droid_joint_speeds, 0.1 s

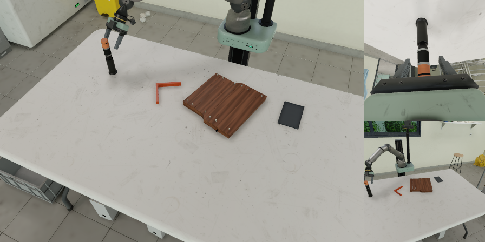R joints 46 45 2 65 31 36 -50, 646 -491 933, 64 -17 -74, 25 97 -1, 75. Torso joints 401. Base. Camera 1634 403 1849, -56 -29 -77, -42 91 -3

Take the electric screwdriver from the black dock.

[-0.06, 0.31, -0.03, -0.34, -0.03, 0.01, 0.07, 0.46, 0.000, 0.000, 0.000, 0.00]
